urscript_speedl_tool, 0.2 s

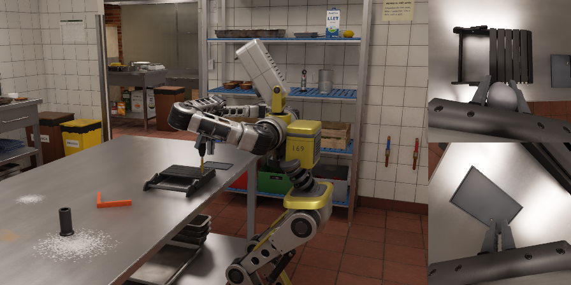R -22 587 2151, -4 99 -11, -87 -9 -48, 8. L -64 467 1839, -36 90 24, 55 0 83, 34. Base. Camera 653, 0 24 97, 100 1 0

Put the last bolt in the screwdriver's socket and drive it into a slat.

speedl(in_tool([-0.050, -0.060, 0.055, 0.30, -0.27, -0.40]), a=5) # right
rq_move(234) # right
speedl(in_tool([0.000, 0.000, 0.000, 0.00, 0.00, 0.00]), a=5) # left
rq_move(198) # left
set_base([0.000, 0.000, 0.00])
